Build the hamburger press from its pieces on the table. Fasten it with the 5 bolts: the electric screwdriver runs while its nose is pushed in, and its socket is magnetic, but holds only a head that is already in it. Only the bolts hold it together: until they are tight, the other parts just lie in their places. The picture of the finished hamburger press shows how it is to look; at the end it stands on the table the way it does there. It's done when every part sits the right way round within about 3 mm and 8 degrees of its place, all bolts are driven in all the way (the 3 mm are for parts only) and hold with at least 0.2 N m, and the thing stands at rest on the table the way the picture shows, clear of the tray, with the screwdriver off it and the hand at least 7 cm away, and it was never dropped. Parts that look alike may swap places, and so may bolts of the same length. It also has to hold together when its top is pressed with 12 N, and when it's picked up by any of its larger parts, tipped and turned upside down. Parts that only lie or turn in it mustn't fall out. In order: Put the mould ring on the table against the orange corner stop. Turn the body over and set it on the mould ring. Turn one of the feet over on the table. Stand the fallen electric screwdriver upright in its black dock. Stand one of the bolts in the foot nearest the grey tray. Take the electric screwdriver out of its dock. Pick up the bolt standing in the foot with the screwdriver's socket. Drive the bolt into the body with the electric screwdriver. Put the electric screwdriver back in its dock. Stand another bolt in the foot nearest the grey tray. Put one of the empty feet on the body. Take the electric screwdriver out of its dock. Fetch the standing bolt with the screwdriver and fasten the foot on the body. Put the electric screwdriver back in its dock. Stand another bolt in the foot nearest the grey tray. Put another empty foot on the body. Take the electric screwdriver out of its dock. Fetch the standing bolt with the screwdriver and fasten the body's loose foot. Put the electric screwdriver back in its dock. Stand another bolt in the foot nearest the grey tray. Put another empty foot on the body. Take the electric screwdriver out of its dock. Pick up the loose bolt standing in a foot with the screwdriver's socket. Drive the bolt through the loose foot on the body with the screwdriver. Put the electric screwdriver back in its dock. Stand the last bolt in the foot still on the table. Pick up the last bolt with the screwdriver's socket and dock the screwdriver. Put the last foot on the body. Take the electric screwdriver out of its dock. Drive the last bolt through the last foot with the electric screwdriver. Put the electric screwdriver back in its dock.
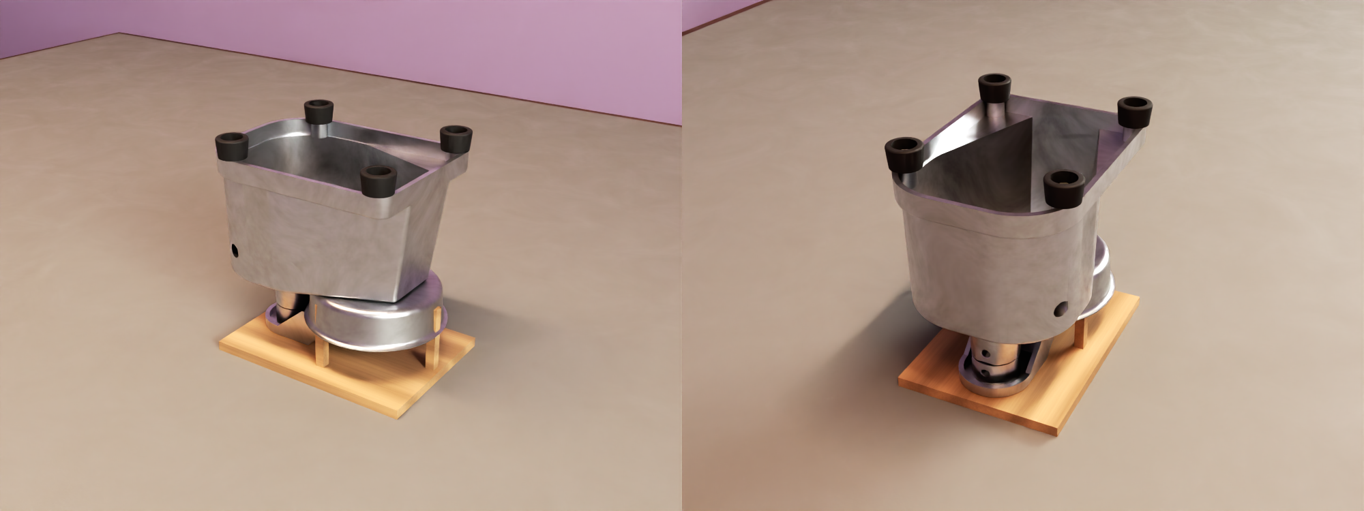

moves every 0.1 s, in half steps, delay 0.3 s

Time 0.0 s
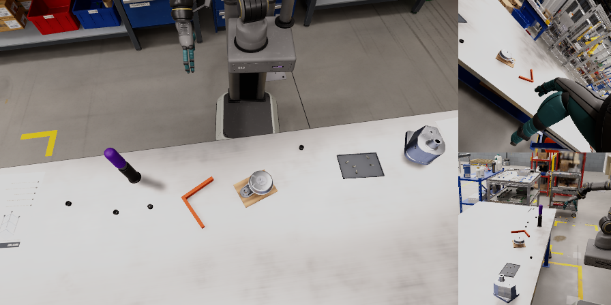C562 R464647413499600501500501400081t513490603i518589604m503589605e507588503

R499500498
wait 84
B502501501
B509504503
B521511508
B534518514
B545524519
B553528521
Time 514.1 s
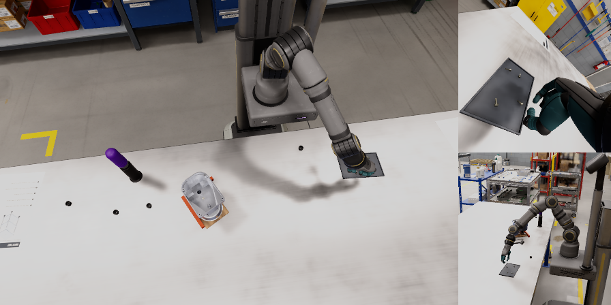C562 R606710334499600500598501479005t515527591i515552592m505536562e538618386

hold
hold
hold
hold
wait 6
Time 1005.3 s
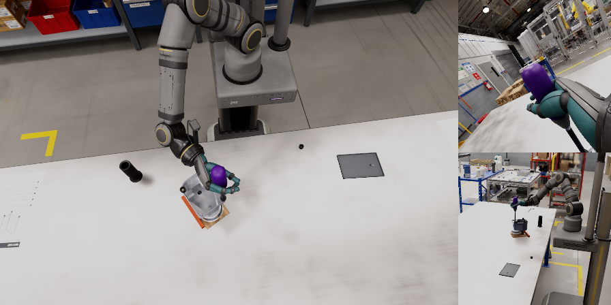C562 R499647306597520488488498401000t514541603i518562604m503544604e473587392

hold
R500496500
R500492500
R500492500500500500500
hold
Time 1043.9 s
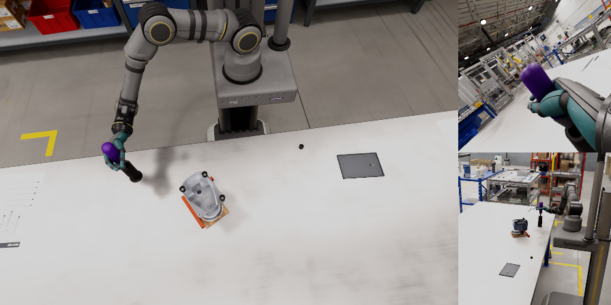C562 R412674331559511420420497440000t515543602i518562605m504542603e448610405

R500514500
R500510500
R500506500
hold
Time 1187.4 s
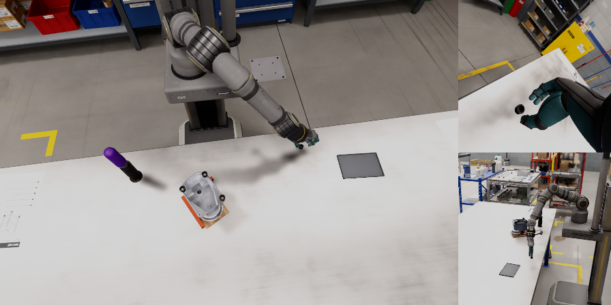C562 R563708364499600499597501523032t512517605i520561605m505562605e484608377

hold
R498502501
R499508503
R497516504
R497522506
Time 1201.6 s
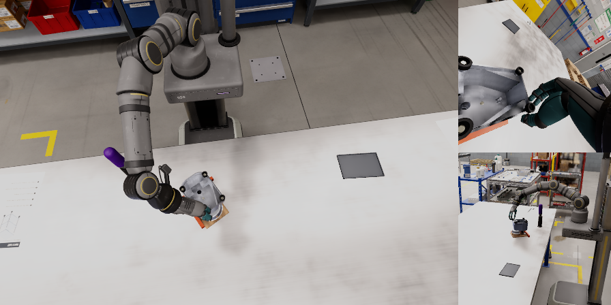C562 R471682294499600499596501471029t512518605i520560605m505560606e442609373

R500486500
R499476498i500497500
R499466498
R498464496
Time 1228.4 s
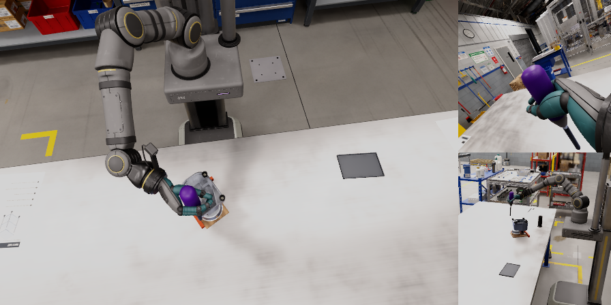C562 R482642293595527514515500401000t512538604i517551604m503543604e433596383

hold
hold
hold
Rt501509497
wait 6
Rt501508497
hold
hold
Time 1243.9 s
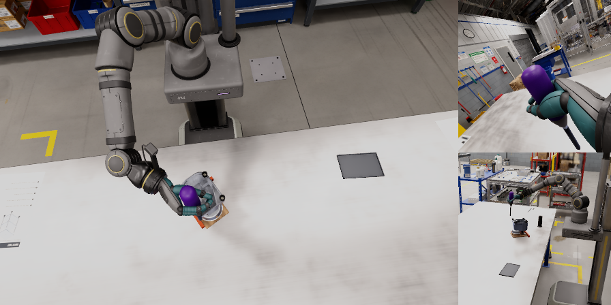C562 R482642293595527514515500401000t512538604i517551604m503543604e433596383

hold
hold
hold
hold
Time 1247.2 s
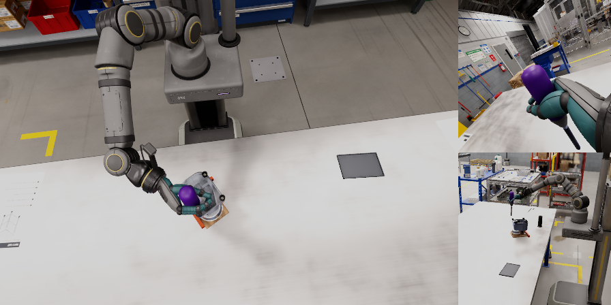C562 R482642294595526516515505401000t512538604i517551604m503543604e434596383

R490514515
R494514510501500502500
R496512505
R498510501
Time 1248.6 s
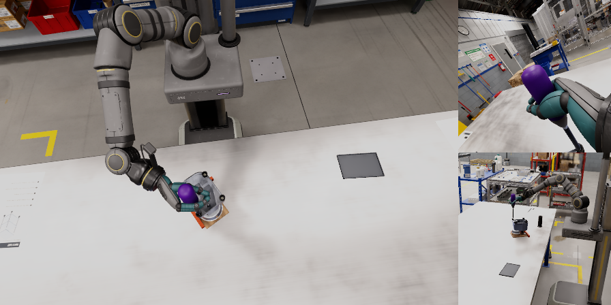C562 R480646297595526516515506401000t513539603i517551604m503543604e432596384

hold
R498498501
R497498499
R497500499
R497502499
hold
R500502500
R500502500
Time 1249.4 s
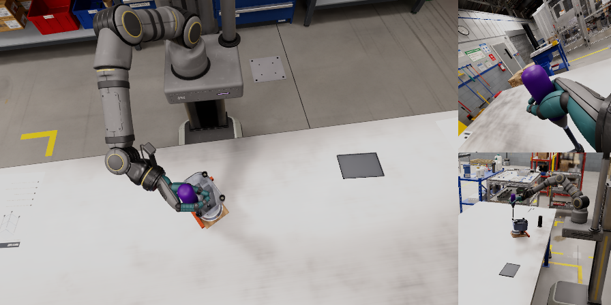C562 R480646296595526516515506401000t513538603i517551604m503543604e432596384

R500502500
R500502500
R500502500
R498504501
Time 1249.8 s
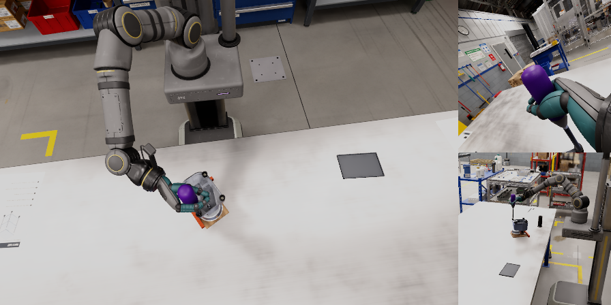C562 R480647296595526516515506401000t513538603i517551604m503543604e432596384

hold
R500500500
hold
hold
hold
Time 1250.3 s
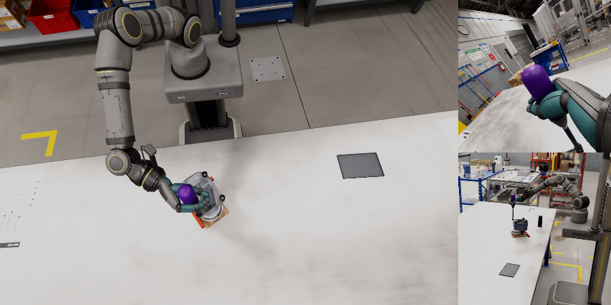C562 R480647296595526516515506401000t513539603i517551604m503543604e432596383

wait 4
R500502500t499507498
R501506502m501498499
R501510502499500498500
R500512500
Rt500508497
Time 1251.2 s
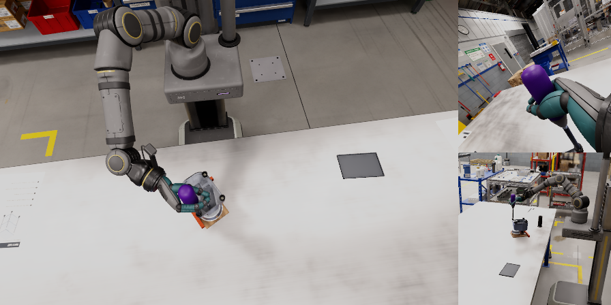C562 R480647296595527516515506401000t513538603i517551604m503543604e432596383

R499510498
hold
Rt499507498
hold
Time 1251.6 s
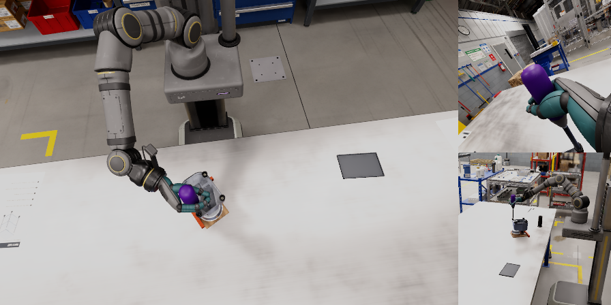C562 R480648297595526516515505401000t513538604i517551604m504543604e432597383

R502502499
R502498499
R502496499t499508497
hold
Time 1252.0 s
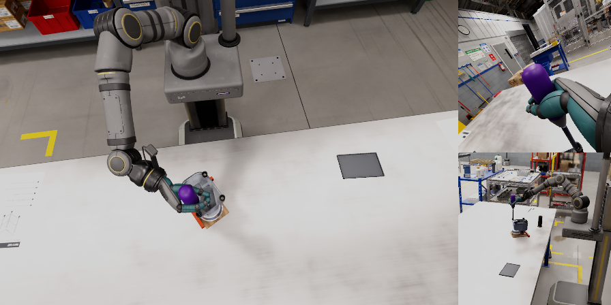C562 R480648297595527516515505401000t513538604i517551604m504543604e432597383

hold
hold
hold
hold
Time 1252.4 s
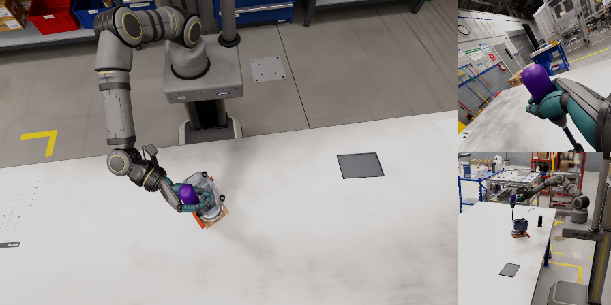C562 R480647296595527516515505401000t513538603i517551604m504543604e432597383

hold
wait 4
R498500501
R498496501
R498494501
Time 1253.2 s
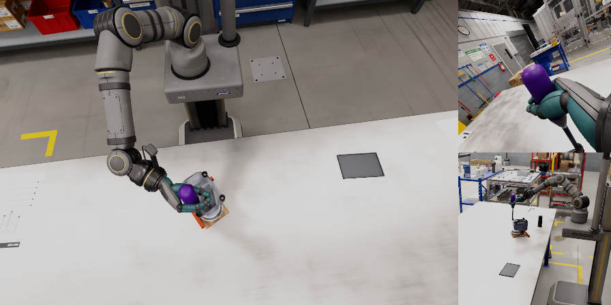C562 R480647296595526516515505401000t513538603i517551604m504543604e432597383

hold
hold
hold
R500496500501500502500
Rt500507498
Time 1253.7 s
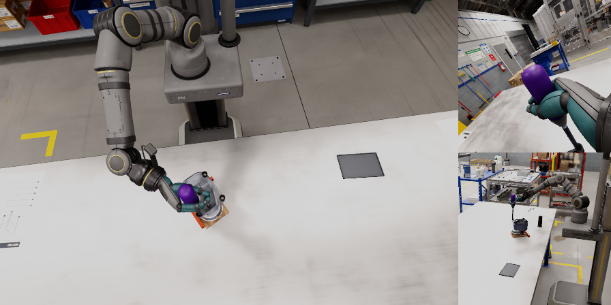C562 R480647297595526516515505401000t513538603i517551604m504543604e432596384

hold
R498498501500500500500
hold
Rt500508497m500499499
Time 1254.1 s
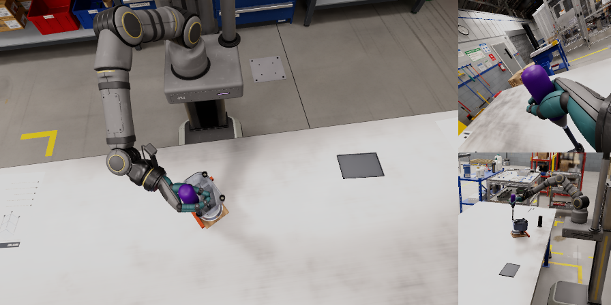C562 R480647297595526516515506401000t513538604i517551604m504543604e432596384

hold
R497498499
R497498499498500501500
R496498500t500506498m500498499
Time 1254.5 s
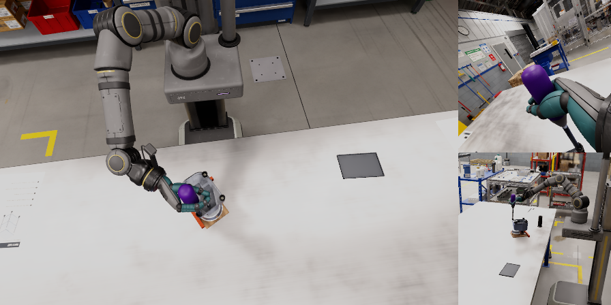C562 R480647297595526516515506401000t513538604i517551604m504543603e432596384

hold
hold
R500500500
hold
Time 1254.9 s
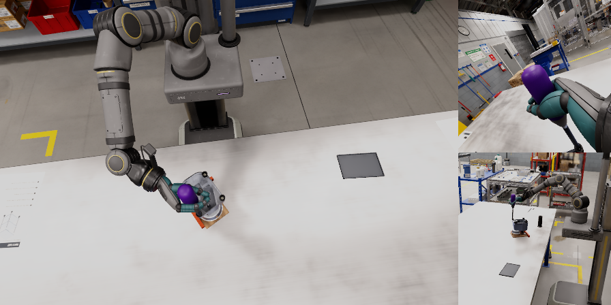C562 R480647296595526516515505401000t513539603i517551604m504543603e432596384

hold
R500502500m500498500
R500498500i500496499
hold
Rm500498499
hold
R498498501
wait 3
R500502500
R498506501
R498510501
R497510499499500498500
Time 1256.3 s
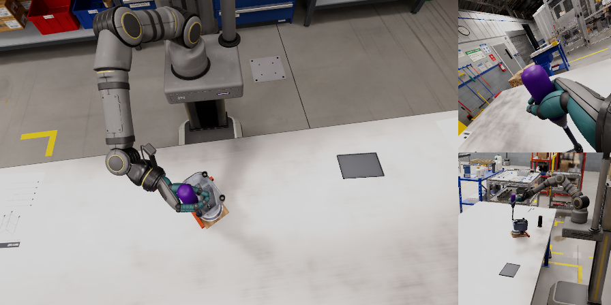C562 R480647297595526516515505401000t513538603i518551604m504543604e432596384

R499510498
hold
hold
R500504500
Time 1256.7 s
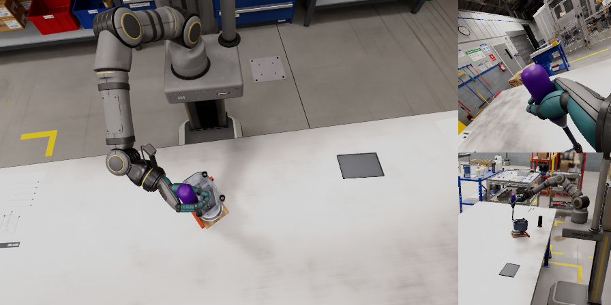C562 R480647297595526516515504401000t513538603i518551604m504543604e431597383

R500500500
R500496500503500501500
hold
R500498500
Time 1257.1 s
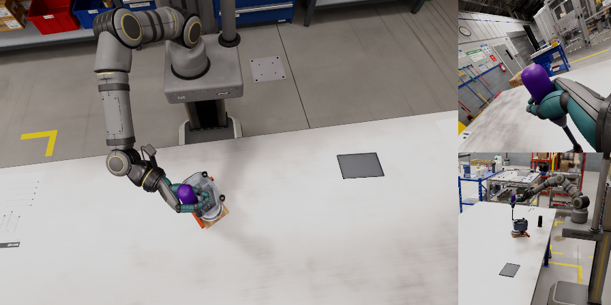C562 R480648296595526515515504401000t513538603i518551604m504543604e431597383

hold
hold
hold
hold
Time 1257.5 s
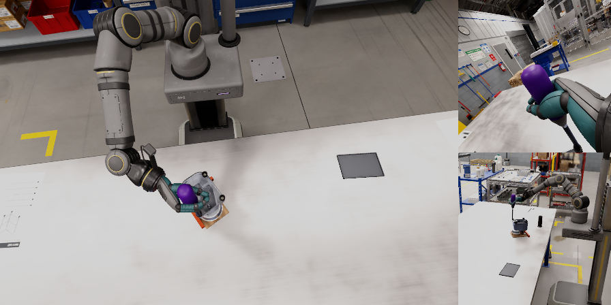C562 R480647296595526516515505401000t513538603i518551604m504543604e432597383

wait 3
R498500501500500500500
hold
R500496500
R500492500
hold
hold
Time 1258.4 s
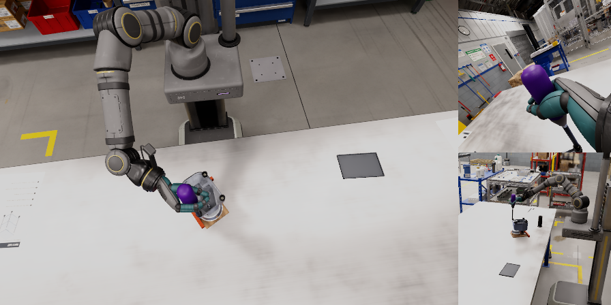C562 R479647297595526516515505401000t513538603i518551604m504543604e432597384

hold
R500496500
hold
Rt501506498
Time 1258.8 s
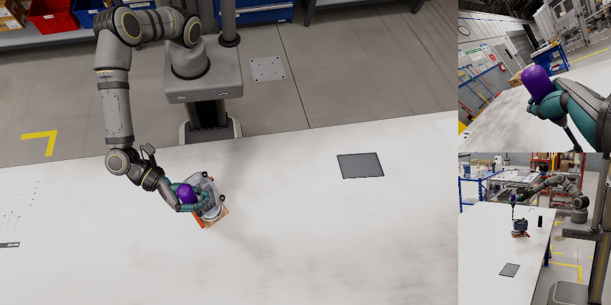C562 R480646297595526516515505401000t513538603i518551604m504543604e432596384

hold
hold
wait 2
R500498500
R503498501501500502500
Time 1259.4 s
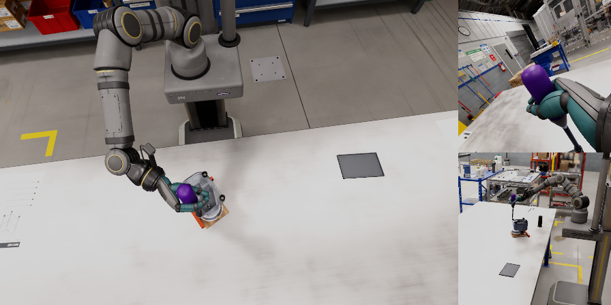C562 R480646296595526516515505401000t513538603i518551604m504543604e432596384

hold
R504498503m500498499
R501500502
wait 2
R500500500
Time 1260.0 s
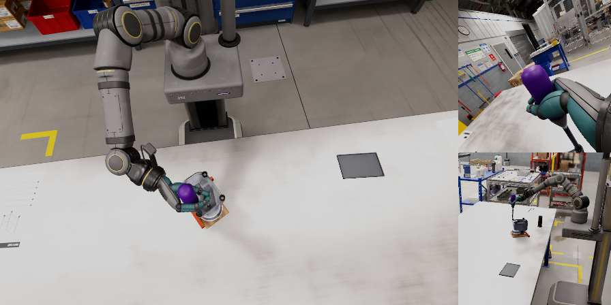C562 R480646297595526516515506401000t513538603i518551604m504543604e432596384

R500500500
R500502500
hold
R498502501
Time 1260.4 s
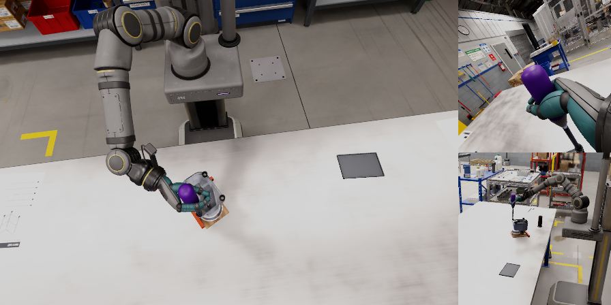C562 R480647297595526516515506401000t513538603i518551604m504543604e432596384

hold
R500498500
R500500500
Rt500507498
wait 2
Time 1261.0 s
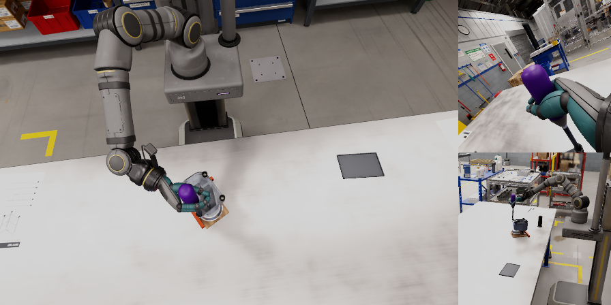C562 R480647297595527516515505401000t513538603i518551604m504543604e432596384

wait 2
R500500500
R502504499
R502508499
R502510499
R500510500499500498500
R500510500t499507497
hold
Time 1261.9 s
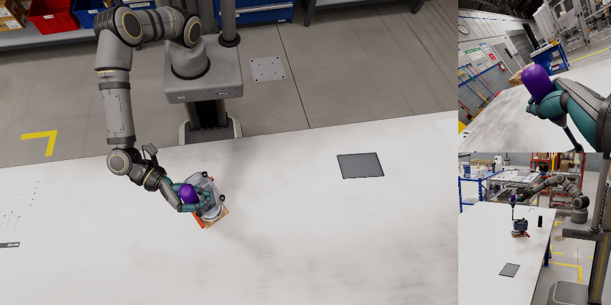C562 R481647297595527516515505401000t513538604i518551604m504543604e432596383

hold
R500504500t499506498
R500500500
R497496499502500499500
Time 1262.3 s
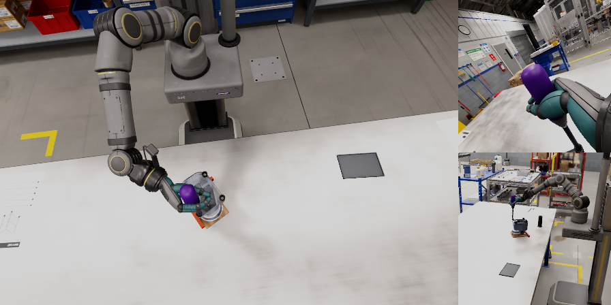C562 R481648297595527516515504401000t513539603i518551604m504543603e432597383

R497496499
hold
hold
R500500500
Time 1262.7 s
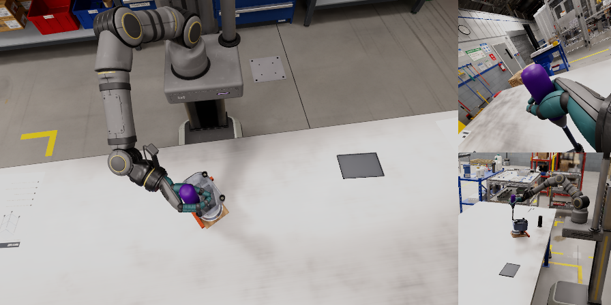C562 R481648297595527516515505401000t513538603i518550604m504543603e432597383

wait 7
R500498500
R500494500501500502500
R500492500
hold
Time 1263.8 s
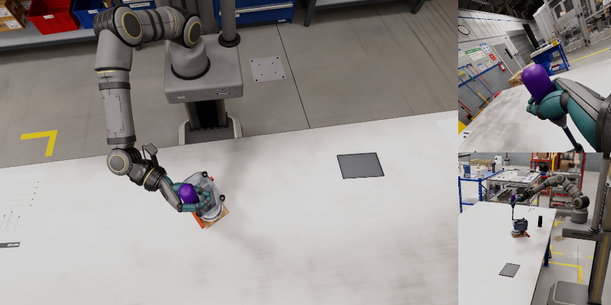C562 R480647297595527516515505401000t513538603i518550604m504543603e432596384

hold
hold
hold
hold
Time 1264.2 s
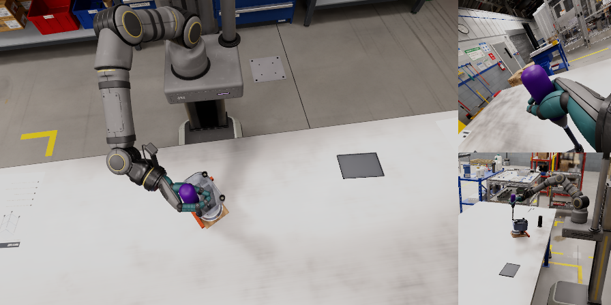C562 R481647297595527516515506401000t513538603i518550604m504543603e432596384

hold
hold
hold
hold
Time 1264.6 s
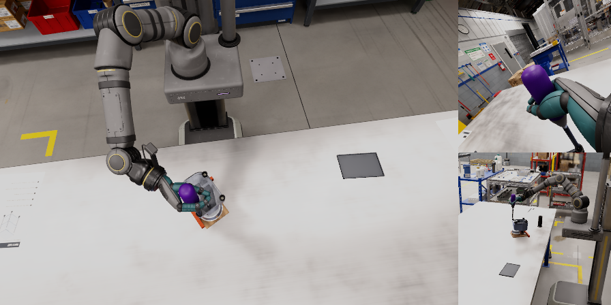C562 R481646297595527516515506401000t513538603i518550604m504543603e432596384

R497498499
R495498498
R493498499499500498500
hold
R496500500
hold
R500502500
